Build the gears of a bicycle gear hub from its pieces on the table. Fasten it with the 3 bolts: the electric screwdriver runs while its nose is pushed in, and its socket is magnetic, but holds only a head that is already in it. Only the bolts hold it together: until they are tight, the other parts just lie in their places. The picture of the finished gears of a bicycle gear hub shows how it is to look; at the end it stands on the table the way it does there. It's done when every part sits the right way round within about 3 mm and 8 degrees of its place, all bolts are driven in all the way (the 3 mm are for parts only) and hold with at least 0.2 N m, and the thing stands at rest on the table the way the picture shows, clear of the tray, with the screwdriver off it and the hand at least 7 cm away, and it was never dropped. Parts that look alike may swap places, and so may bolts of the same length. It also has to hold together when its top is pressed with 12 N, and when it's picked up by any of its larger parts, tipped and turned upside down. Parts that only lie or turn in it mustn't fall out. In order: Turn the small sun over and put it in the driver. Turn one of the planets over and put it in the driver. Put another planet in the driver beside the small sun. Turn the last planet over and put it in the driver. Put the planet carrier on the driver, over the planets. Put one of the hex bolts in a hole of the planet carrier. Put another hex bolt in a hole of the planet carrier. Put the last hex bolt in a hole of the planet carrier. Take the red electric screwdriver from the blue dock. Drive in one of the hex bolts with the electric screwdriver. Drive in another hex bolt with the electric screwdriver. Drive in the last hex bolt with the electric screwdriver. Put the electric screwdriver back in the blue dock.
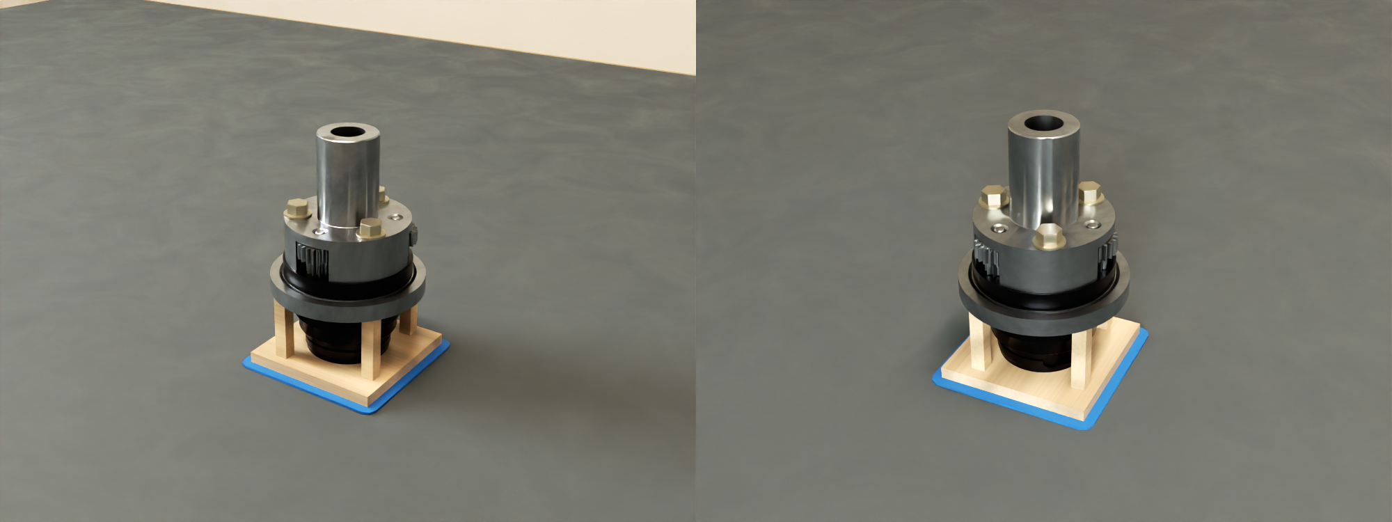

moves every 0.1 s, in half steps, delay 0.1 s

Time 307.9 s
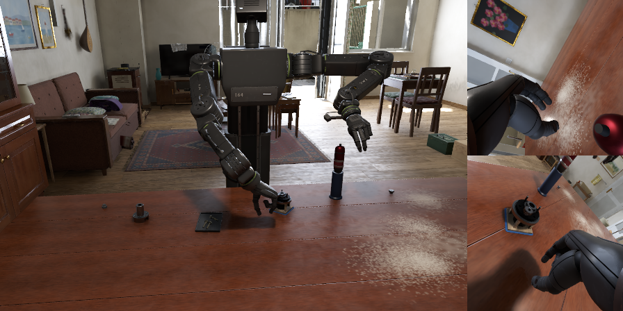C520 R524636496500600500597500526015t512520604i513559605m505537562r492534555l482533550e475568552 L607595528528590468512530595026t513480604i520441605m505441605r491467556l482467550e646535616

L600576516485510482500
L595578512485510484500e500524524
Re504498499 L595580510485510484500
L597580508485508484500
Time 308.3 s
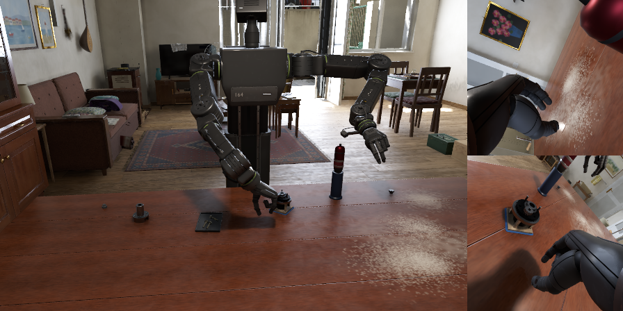C520 R523636496500600500597499526015t512520604i513559605m505537562r492534555l482533550e475568552 L625607529535584459520536591026t513480604i520441605m505441605r491467556l482467550e647539625

L599580508485508484500
L597584512487508484500e493530473
L598586516487510482500
L594586517485510484500
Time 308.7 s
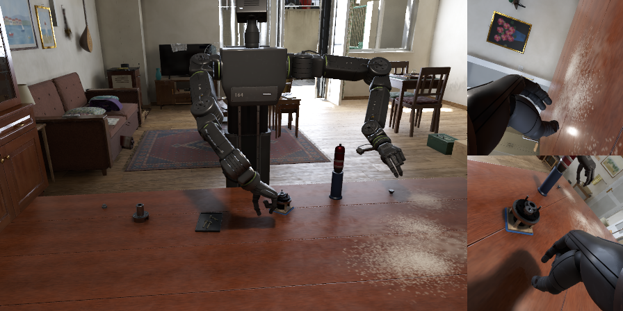C520 R523636496500600500597500526015t512520604i513559605m505537562r492534555l482533550e475568552 L643622530540576450528542586026t513480604i520441605m505441605r491467556l482467550e646544622

L588578516485510486500
L577566513488508488500
L559548510492506489500
L538530508495504493500
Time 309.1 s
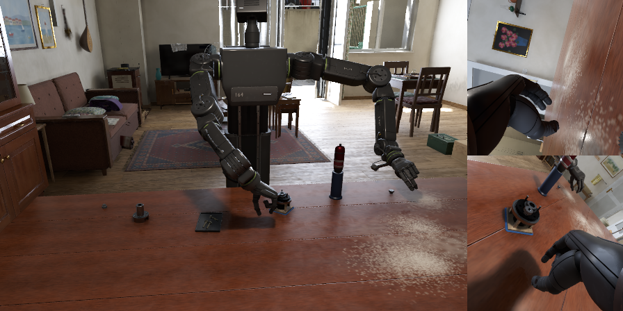C520 R523636496500600500597500526015t512520604i513559605m505537562r492534555l482533550e475568552 L657633532543570443535546582026t513480604i520441605m505441605r491467556l482467550e645550616

L519514503
hold
hold
hold
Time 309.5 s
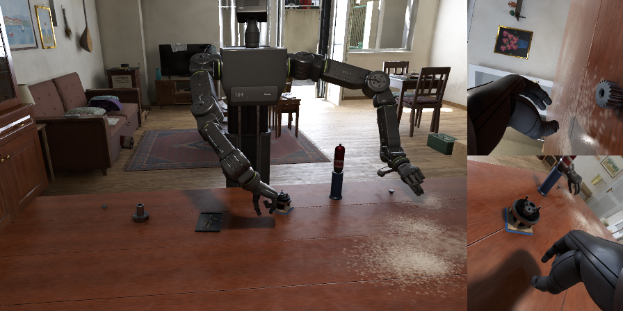C520 R523636496500600500597500526015t512520604i513559605m505537562r492534555l482533550e475568552 L662637532544567440538546580026t513480604i520441605m505441605r491467556l482467550e643554613

hold
L498498502
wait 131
Le500512512
Le500518524
Le501524532
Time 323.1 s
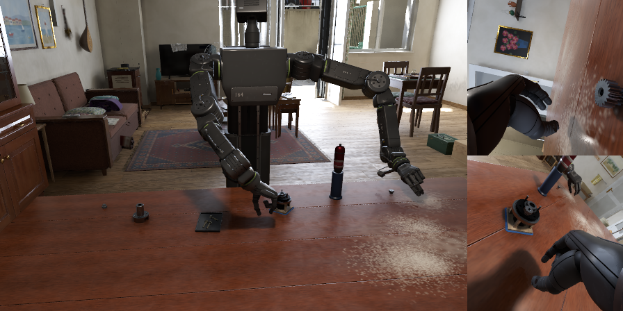C520 R523636496500600500597500526015t512520604i513559605m505537562r492534555l482533550e475568552 L662638532544567440538546580026t513480604i520441605m505441605r491467556l482467550e643554614

Le499524531
Le499524531
Le497524529
Le496526527
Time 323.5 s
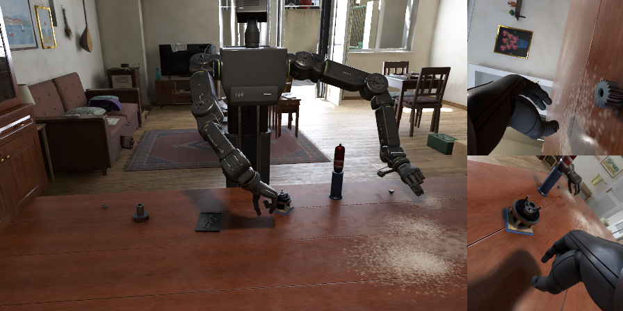C520 R523636496500600500597500526015t512520604i513559605m505537562r492534555l482533550e475568552 L662638532544567441538546580026t513480604i520441605m505441605r491467556l482467550e643557619

Le494526527
Le493528528
Le491530528
Le491532528
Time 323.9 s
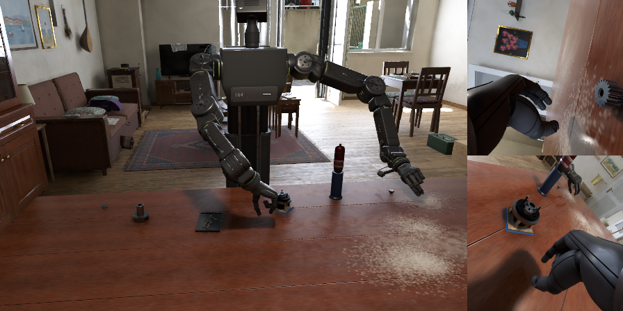C520 R523636496500600500597500526015t512520604i513559605m505537562r492534555l482533550e475568552 L662638532544567441538546580026t513480604i520441605m505441605r491467556l482467550e643561624

Le489534528
Le485538531
Le483540531
L499494504500500498500
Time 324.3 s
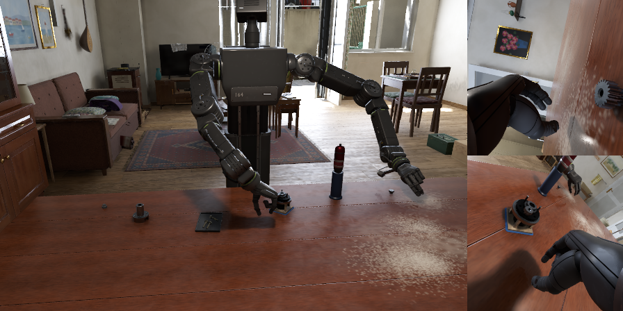C520 R523636496500600500597500526015t512520604i513559605m505537562r492534555l482533550e475568552 L662638532544567440538546580026t513480604i520441605m505441605r491467556l482467550e641566629

L499490508501500496500
L495486519504504489500
L491482530509506484500
L485482543516510477500
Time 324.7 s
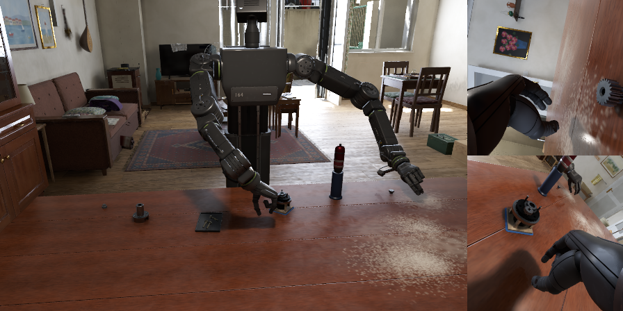C520 R523636496500600500597500526015t512520604i513559605m505537562r492534555l482533550e475568552 L662637533545567441539545580026t513480604i520441605m505441605r491467556l482467550e640568633

L481480554524512474500
L476480561530514473500e522426525
L472478562534516472500
L472480560536516476500
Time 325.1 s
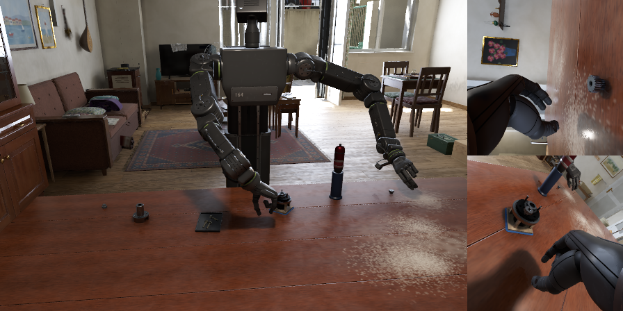C520 R523636496500600500597500526015t512520604i513559605m505537562r492534555l482533550e475568552 L660634541551567446549529582026t513480604i520441605m505441605r491467556l482467550e643559637

L471482556539516479500
L472486551542514485500
L474490549545512490500
L477496542545512501500
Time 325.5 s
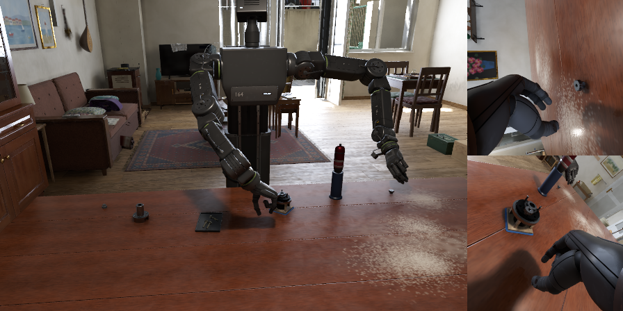C520 R523636496500600500597500526015t512520604i513559605m505537562r492534555l482533550e476568552 L656632550555571455558506581026t513480604i520441605m505441605r491467556l482467550e647542634

L480500536546512508500
L482502523543512517500
L482502515541512524500
L483502505535512529500
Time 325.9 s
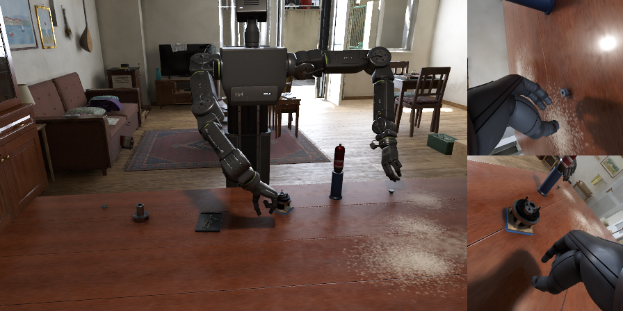C520 R523636496500600500597500526015t512520604i513559605m505537562r492534555l482533550e476568552 L652632556551581470564487576026t513480604i520441605m505441605r491467556l482467550e647531628

L483500495532512533500e502554526
L490498491528512536500e497608555
L496500489526512536500
L503502491527510538500
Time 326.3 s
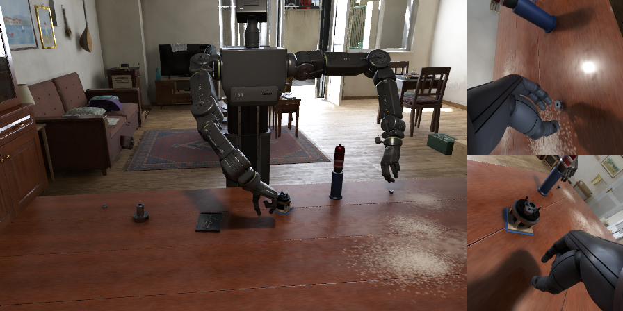C520 R523636496500600500597500526015t512520604i513559605m505537562r492534555l482533550e475568552 L648633555531594484573487567026t513480604i520441605m505441605r491467556l482467550e647543634

L498506488523512539500
L491512481519512537500
L486520480516512534500
L487528484513510526500
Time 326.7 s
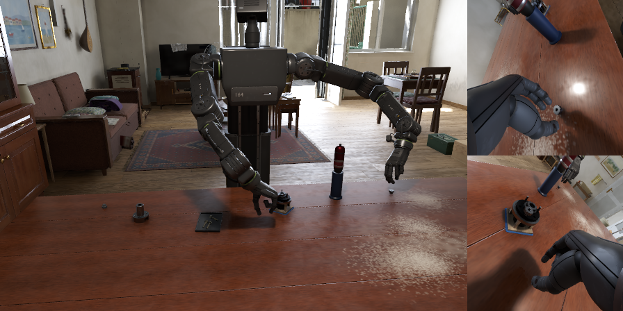C520 R524636496500600500597500526015t512520604i513559605m505537562r492534555l482533550e475568552 L649635553510599495579495561026t513480604i520441605m505441605r491467556l482467550e642563632

L488534490507508519500
L491534495504504511500
L494530499
L496522501
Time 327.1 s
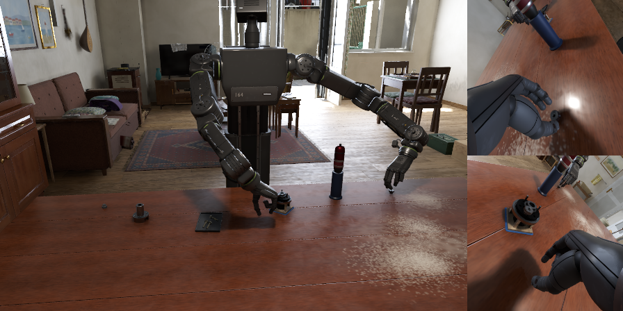C520 R523636496500600500597500526015t512520604i513559605m505537562r492534555l482533550e475568552 L647640552499600499582501558026t513480604i520441605m505441605r491467556l482467550e639569626

L498514500
L498508502
hold
hold
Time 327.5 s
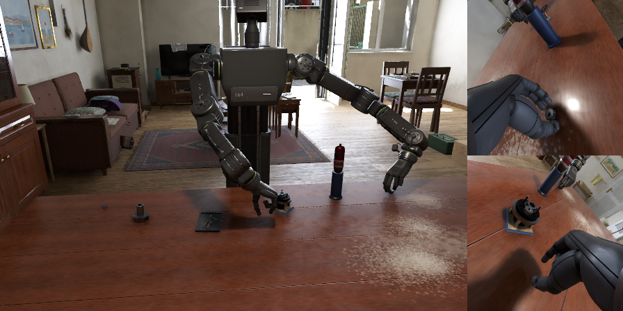C520 R523636496500600500597500526015t512520604i513559605m505537562r492534555l482533550e475568552 L647643551498600499582502558026t513480604i520441605m505441605r491467556l482467550e638572624

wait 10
L498498500
hold
L498500500500498500500
hold
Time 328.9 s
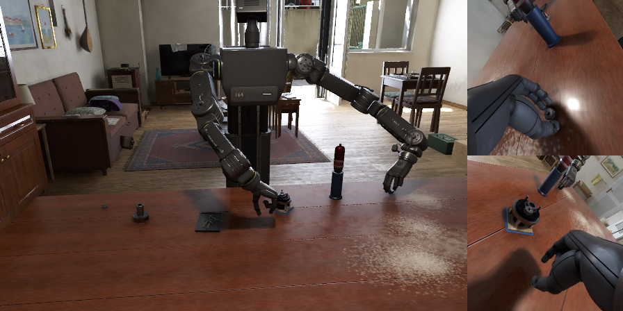C520 R523636496500600500597500526015t512520604i513559605m505537562r492534555l482533550e475568552 L647643551499600499582501558026t513480604i520441605m505441605r491467556l482467550e638572624

hold
L498498502
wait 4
Lt500498500i500502500m500503500
Lt500495500i500505500m500505500
Lm500505500
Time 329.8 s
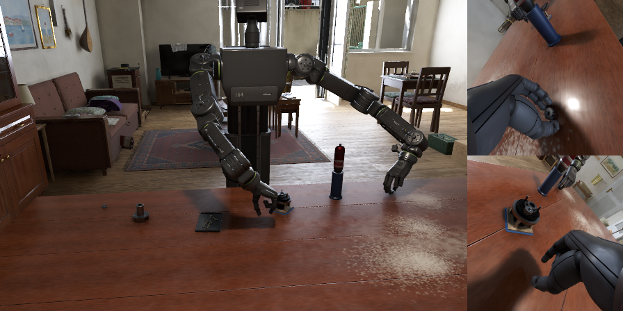C520 R523636496500600500597500526015t512520604i513559605m505537562r492534555l482533550e475568552 L647643551499600500581501558025t513480604i520442605m505442605r491467556l482467550e638572624

Lt500496500i500505500m500506500
Lt500497500i500505500m500505500
Lt500497500i500505500m500505500
Lt499500500i500501500m500502499
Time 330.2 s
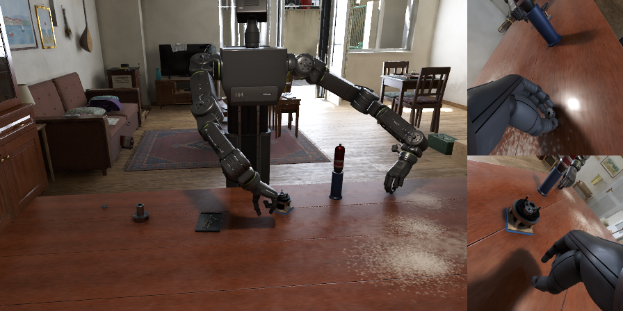C520 R523636496500600500597500526015t512520604i513559605m505537562r492534555l482533550e475568552 L647643551499600500581501558015t513475604i520448605m505448606r491467556l482467550e638572624

Lt500495498i500501499m500503498r500500499
Lt501493498i499501499r500500497l501500498
Lt501492498i499503499m500504499
hold
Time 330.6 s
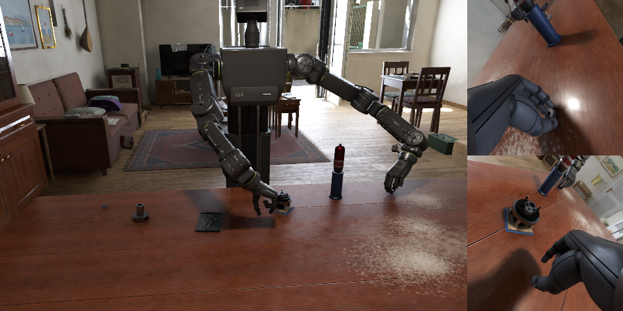C520 R523636496500600500597500526015t512520604i513559605m505537562r492534555l482533550e475568552 L647643551499600500581501558013t513474604i520449605m505449605r491466554l482467549e638572624

Lr500500498l500500498
Lm500504498r500500498
Lr500500498l500500498
Li500503499r500499498l500499498
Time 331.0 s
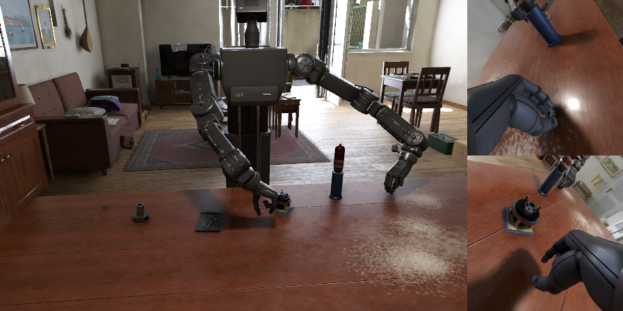C520 R523636496500600500597500526015t512520604i513559605m505537562r492534555l482533550e475568552 L647643551499600500581501558012t513474604i520449605m505450606r491467551l482467546e638572624

hold
hold
Lr500499499l500499499
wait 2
Lt500493499
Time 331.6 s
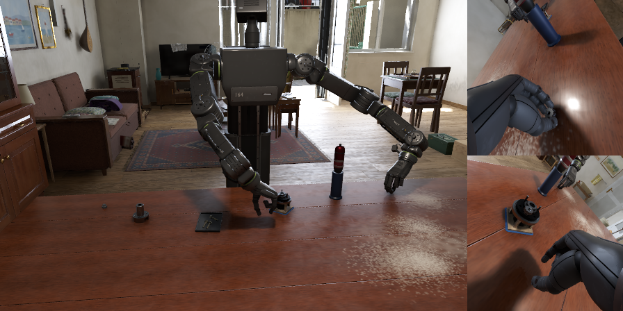C520 R523636496500600500597500526015t512520604i513559605m505537562r492534555l482533550e475568552 L647643551499600500581501558012t513474604i520449605m505450605r492465549l482465544e638572624

hold
Lt500493498
hold
hold
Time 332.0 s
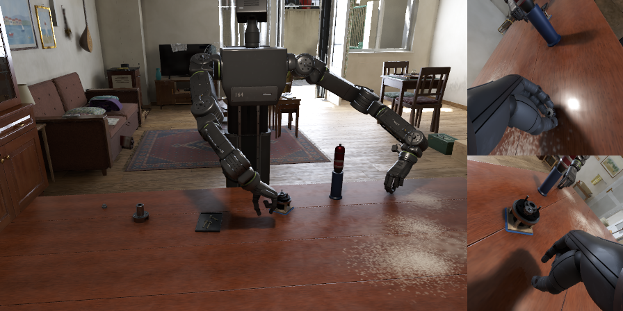C520 R523636496500600500597500526015t512520604i513559605m505537562r492534555l482533550e475568552 L647643551499600500581501558012t513474605i520449605m505450605r492465549l482465544e638572624

hold
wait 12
Lm500503499
hold
hold
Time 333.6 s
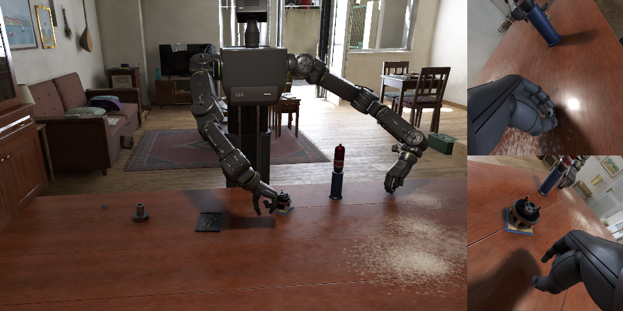C520 R523636496500600500597500526015t512520604i513559605m505537562r492534555l482533550e475568552 L647643551499600500581501558012t513474604i520449605m505450605r492465549l482465544e638572624

hold
hold
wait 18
R499498504500502500500 L498494502
R499496504500506500500 L498490500
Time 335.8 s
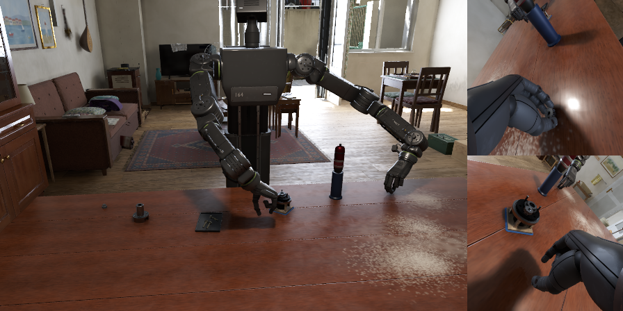C520 R523636496500600500597500526015t512520604i513559605m505537562r492534555l482533550e475568552 L647643551499600500581501558012t513474604i520449605m505449606r492465549l482465544e638572624

R498494502500512500500 L498480500498500500500
R498492502500520500500 L494468499494498503500
R500490502500528500500 L490458500489494506500
R500488502500536500500 L482452499482490511500
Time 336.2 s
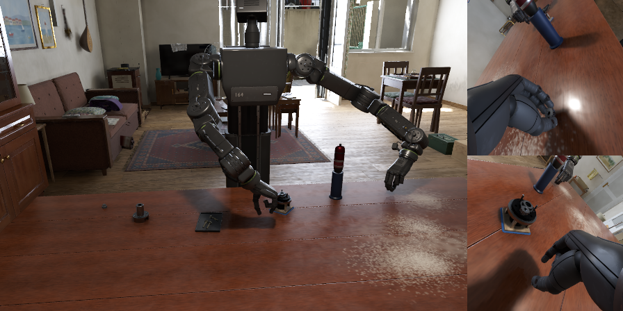C520 R524635496500600500598500518015t512520604i513559605m505537562r492534555l482533550e472569552 L647640551498600498581503559012t513474604i520449605m505449606r492465549l482465544e639571625

R502486502498542500500 L475450498474486517500
R502484502498544498500 L467452497469484521500
R502484502500544498500 L463454496466482524500
R502484502500540498500 L459454495464480526500
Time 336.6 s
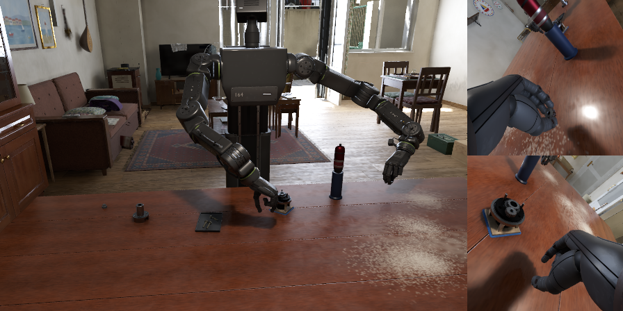C520 R524633496499600500600501496015t512520604i513559605m505537562r492534555l482533550e462572553 L643633550490598484575518563012t513474604i520449605m505449606r492465549l482465544e640567632

R502484502500534498500 L458450493464480526500
R502488502500526498500 L458448493464478526500
R502490502500518498500 L456444493464478526500
L454442492464478528500m500504498
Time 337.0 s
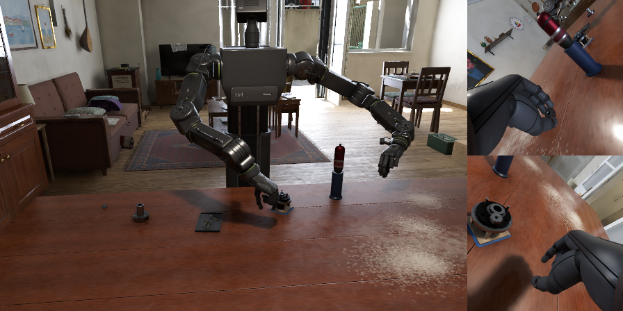C520 R525631496500600500597500477015t512520604i513559605m505537562r492534555l482533550e456573554 L636625547479591463564541565012t513474604i520449605m505449606r492465549l482465544e639569642

L452440490464480528500
L449438486465480530500
L443436485465480530500
L435432487467478532500m500503499
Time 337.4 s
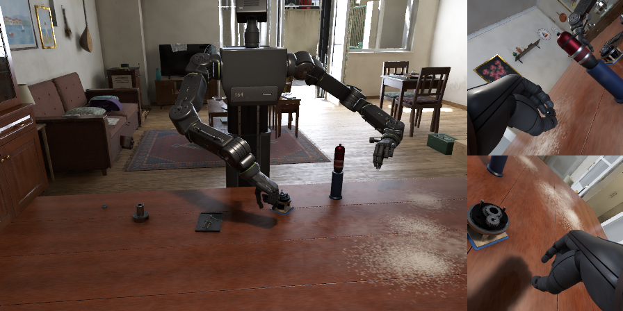C520 R525631496500600500597500475015t512520604i513559605m505537562r492534555l482533550e455573555 L628615545471578444548562562012t513474604i520449605m505450605r492465549l482465544e633575650

L427426488469478532500
L422416483471480531500
L417408476473480531500
L412402470479482530500
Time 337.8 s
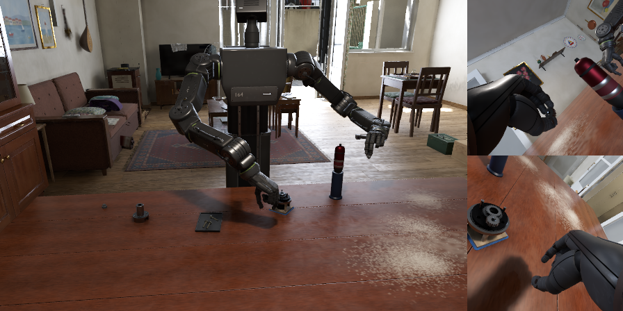C520 R525631496500600500597500475015t512520604i513559605m505537562r492534555l482533550e455573555 L617602542467562429529578555012t513474604i520449605m505450605r492465549l482465544e625583656

L403404468484484527500
L399414466492488524500
L393432465501490518500
L386456463513494514500
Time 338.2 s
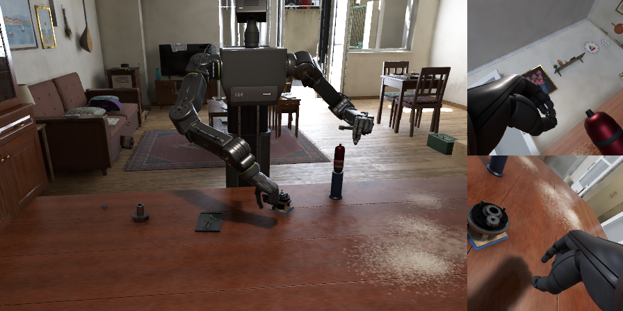C520 R525631496500600500597500475015t512520604i513559605m505537562r492534555l482533550e455573555 L601587536465552422512585551012t513474604i520449605m505450605r492465549l482465544e623586656

L382480463522496508500
L383504465531500501500
L389522470537500494500
L404540474544502486500
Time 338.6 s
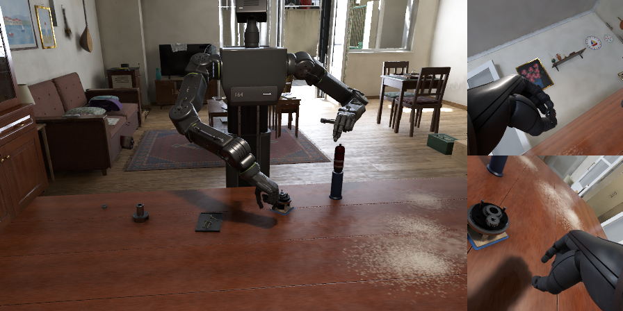C520 R525631496500600500597500475015t512520604i513559605m505537562r492534555l482533550e455573555 L582585529464559428507579561012t513474604i520449605m505450605r492465549l482465544e633578643

L419552477548502482500
L432560479549504479500
L436562480549506479500
L440560482547508478500
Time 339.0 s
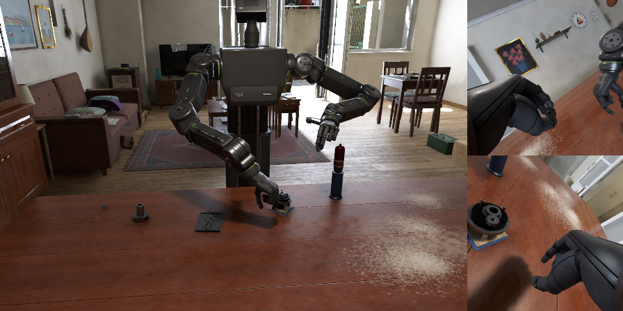C520 R525631496500600500597500475015t512520604i513559605m505537562r492534555l482533550e455573555 L568595525470580448514557581011t513473604i520449605m505450605r492465549l482465544e638569619

L440556482547510478500
L444552481545510476500
L444548483545510476500
L449544484543508477500
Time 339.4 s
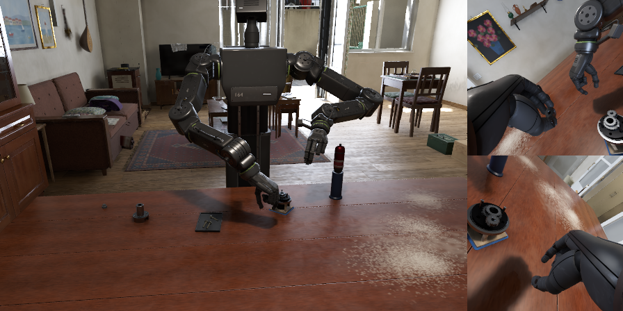C520 R525631496500600500597500475015t512520604i513559605m505537562r492534555l482533550e455573555 L560604522477592469523536590011t513473604i520449605m505450605r492465549l482465544e635571607

L449540486543508477500
L453538484543508477500
L455538483542508475500
L457538483542506475500e432494412
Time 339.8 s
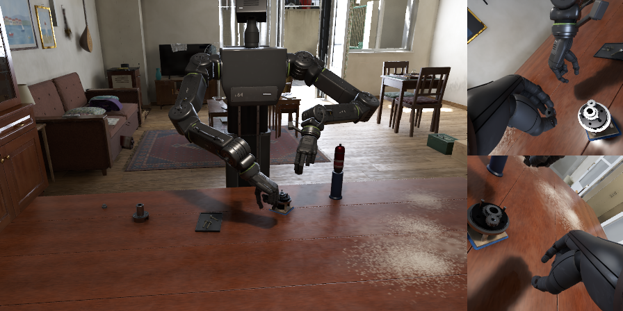C520 R525631496500600500597500475015t512520604i513559605m505537562r492534555l482533550e455573555 L553611520489599493530510595011t513473604i520449605m505450605r492465549l482465544e627572593

L459540485540506475500
L459540487538506475500
L463540488533506478500e432486432
L470540491528506483500e446478442
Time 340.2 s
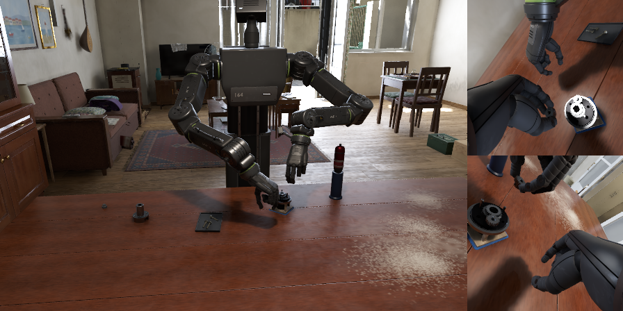C520 R525631496500600500597500475015t512520604i513559605m505537562r492534555l482533550e455573555 L546619518504598518533482592011t513473604i520449605m505450605r492465549l482465544e613571577

L481536493518504487500e460476456
L489530498511502492500
L496520501e487486484
hold
